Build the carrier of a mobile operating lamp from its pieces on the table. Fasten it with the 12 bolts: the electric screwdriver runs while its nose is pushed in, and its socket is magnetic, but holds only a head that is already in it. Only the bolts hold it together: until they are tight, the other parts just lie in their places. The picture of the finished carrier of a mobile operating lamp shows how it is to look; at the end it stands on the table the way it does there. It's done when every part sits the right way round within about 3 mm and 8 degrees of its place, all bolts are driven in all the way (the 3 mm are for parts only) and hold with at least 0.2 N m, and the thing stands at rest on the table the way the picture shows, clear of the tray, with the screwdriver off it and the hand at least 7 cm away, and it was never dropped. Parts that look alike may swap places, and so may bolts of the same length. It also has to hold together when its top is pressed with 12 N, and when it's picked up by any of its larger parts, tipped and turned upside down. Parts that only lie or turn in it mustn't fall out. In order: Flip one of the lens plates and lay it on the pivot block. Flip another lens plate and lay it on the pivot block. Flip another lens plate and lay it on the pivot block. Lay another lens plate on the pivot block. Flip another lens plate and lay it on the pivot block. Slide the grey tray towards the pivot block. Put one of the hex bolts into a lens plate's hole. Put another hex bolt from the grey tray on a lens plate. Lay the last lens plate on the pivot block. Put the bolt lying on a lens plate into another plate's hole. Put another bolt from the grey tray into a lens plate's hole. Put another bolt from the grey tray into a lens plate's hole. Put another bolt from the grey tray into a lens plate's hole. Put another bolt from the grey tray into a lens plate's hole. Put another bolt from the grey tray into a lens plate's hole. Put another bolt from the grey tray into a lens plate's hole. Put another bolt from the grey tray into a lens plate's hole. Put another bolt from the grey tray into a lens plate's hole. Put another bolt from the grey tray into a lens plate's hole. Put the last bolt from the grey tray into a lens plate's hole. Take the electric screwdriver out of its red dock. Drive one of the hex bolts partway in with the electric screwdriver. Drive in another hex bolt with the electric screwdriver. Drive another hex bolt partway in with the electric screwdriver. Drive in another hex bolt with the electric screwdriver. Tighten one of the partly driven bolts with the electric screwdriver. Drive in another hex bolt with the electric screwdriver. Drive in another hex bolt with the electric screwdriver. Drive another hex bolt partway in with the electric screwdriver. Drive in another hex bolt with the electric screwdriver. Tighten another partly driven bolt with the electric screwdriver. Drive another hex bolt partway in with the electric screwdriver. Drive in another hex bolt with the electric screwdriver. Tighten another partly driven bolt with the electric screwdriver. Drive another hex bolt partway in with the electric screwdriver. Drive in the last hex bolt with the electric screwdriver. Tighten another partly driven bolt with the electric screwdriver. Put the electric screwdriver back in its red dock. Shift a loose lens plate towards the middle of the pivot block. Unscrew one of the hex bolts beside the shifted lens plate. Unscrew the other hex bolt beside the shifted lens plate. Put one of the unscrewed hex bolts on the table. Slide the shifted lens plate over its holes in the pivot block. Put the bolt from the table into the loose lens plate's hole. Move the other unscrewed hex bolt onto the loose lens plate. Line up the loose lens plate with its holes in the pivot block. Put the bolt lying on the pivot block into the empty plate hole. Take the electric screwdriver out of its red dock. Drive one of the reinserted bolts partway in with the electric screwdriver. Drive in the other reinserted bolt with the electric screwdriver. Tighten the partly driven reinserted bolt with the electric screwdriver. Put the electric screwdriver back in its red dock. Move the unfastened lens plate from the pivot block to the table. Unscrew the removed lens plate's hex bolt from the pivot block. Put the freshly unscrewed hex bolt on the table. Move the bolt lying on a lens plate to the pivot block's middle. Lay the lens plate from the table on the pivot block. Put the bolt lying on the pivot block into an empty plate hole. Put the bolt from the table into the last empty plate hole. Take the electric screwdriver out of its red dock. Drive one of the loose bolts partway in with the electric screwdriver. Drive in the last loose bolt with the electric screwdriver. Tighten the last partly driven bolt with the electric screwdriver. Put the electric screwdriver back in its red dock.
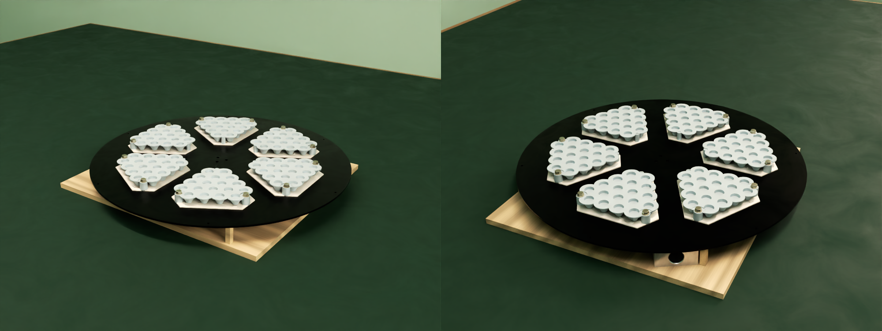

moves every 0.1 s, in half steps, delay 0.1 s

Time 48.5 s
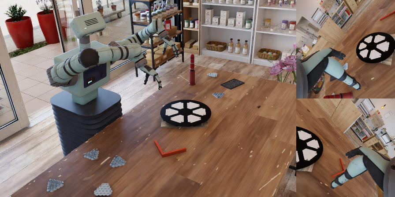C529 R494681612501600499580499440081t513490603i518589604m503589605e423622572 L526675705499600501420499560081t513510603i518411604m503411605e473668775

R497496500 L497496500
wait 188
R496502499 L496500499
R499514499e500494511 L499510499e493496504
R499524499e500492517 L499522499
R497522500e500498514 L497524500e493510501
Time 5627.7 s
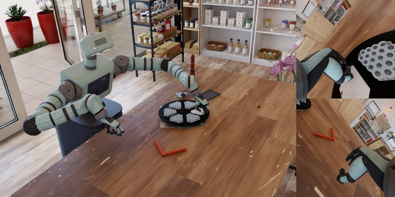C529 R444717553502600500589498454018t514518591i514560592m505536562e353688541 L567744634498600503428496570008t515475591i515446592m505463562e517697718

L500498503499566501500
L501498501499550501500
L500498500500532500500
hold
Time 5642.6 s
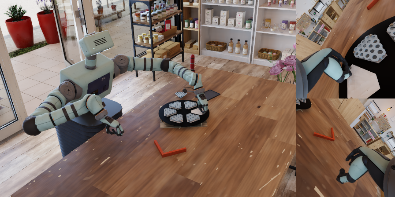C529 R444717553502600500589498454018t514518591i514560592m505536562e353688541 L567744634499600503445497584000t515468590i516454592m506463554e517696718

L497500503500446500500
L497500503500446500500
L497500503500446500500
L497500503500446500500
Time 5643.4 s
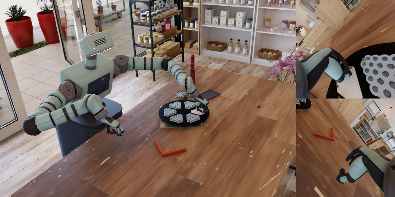C529 R444717553502600500589498454018t514518591i514560592m505536562e353688541 L567744636497600501401497516000t515468590i516455592m506463554e518694709

L497498503501448499500
L497498503501448499500
L497498503500446500500
L497498500501446501500
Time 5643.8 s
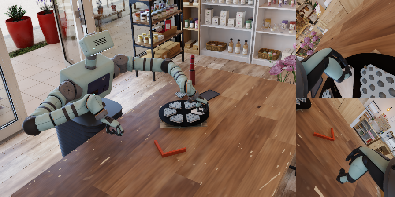C529 R444717553502600500589498454018t514518591i514560592m505536562e353688541 L566744637497600500403497476000t515469590i516455592m506463554e518694700

L497498500501450501500
L496498499501460499500
L497496500501474499500
L497496500500488500500
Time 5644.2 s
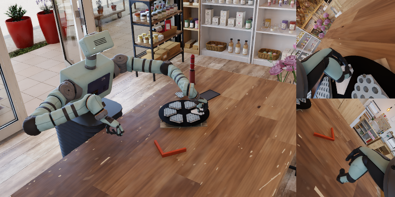C529 R444717553502600500589498454018t514518591i514560592m505536562e353688541 L565743637497600499416497446000t515469590i516455592m506463554e517693692

hold
hold
hold
hold
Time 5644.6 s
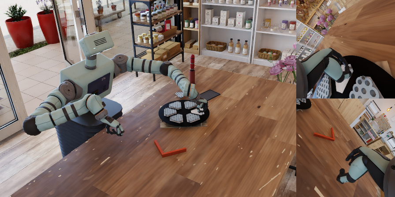C529 R444717553502600500589498454018t514518591i514560592m505536562e353688541 L565743637497600499418497443000t515469590i516455592m506463554e516693692

hold
Lt500497498i500503498
Lt500499499i500501499
Lt500501500i500499500
Lt500502500i500499500
Lt500503500i500498500
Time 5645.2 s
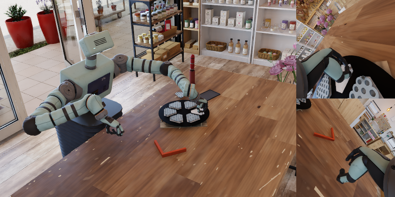C529 R444717553502600500589498454018t514518591i514560592m505536562e353688541 L565743636497600499418497443000t515469590i516454592m506463554e516693691

Lt500503500i500497500
Lt500506500i499493500m500500502
Li499493499m500501505
Lt500503500m500501506
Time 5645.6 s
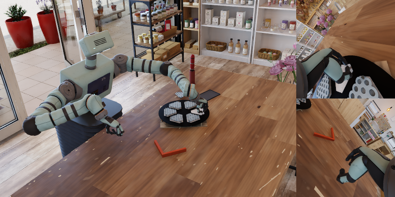C529 R444717553502600500589498454018t514518591i514560592m505536562e353688541 L565743636497600499418497443005t515473590i515449592m506463555e516693691

Lm500501506
hold
hold
Lm499499501
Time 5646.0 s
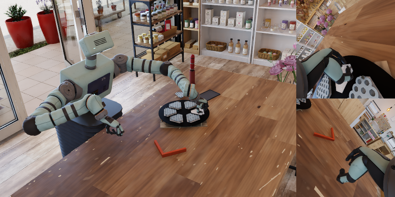C529 R444717553502600500589498454018t514518591i514560592m505536562e353688541 L565743636497600499418497443008t515475590i515446591m505464562e516693691

hold
hold
Lm500500501
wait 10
L497498503500504500500
L499498501500518500500
L499498501500534500500
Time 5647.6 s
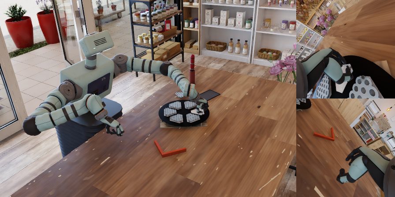C529 R444717553502600500589498454018t514518591i514560592m505536562e353688541 L565744636497600499416497446008t514475590i515446591m505463562e517694693

L500496503500552500500e508500543
L500496503499566501500
L500496503499572501500
L501494501497574500500
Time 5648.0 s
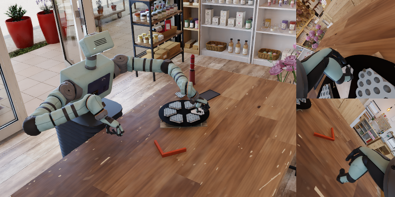C529 R444717553502600500589498454018t514518591i514560592m505536562e353688541 L566744636497600501401497485008t515475590i515446591m505463562e518694705

L500496503497574500500
L499498501500574500500
L499498501500574500500
L499496501499574501500
